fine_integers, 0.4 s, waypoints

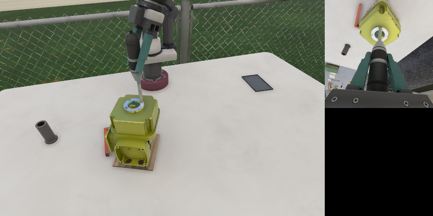R 413 -105 332, 17 -38 -91, 92 40 0, 36. Camera 866 -125 561, -74 15 -65, 22 97 -4
41338,-10542,33220,15123,23100,-3342,3552

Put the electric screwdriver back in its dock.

41344,-10544,34029,15109,23104,-3335,30
